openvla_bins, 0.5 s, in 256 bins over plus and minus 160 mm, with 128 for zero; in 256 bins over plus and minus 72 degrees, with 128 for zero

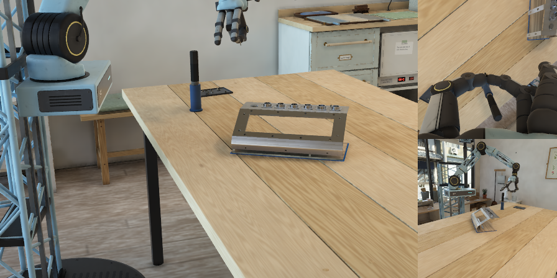R 103 -336 2130, 14 99 3, -42 9 -90, 0, tips 0 -13 157, 30 111 168, 0 8 160, -30 110 168. Camera 579, -3 -95 -31

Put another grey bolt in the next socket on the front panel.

171 152 53 126 152 139 0 128 128 128 128 128 128 128 128 128 128 128 128
